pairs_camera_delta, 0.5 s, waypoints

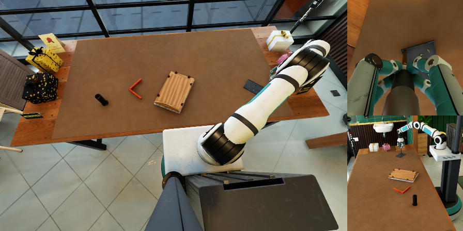R 701 -249 882, 1 36 93, -95 -29 12, 21, tips 0 -22 144, 17 -7 141, 10 13 141, -11 14 142, -20 -7 143. Base. Camera 837, 0 -38 -92

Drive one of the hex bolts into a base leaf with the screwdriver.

position x=+0 y=-2 z=-7 rotation rx=+0.0 ry=+0.2 rz=-0.2 grip=-15 thumb thumb_x=-3 thumb_y=+19 thumb_z=-12 index index_x=-23 index_y=+4 index_z=-16 middle middle_x=-11 middle_y=-15 middle_z=-13 ring ring_x=+11 ring_y=-21 ring_z=-17 little little_x=+29 little_y=+4 little_z=-19 | base forward=+0 left=+0 turn_left=+0.0
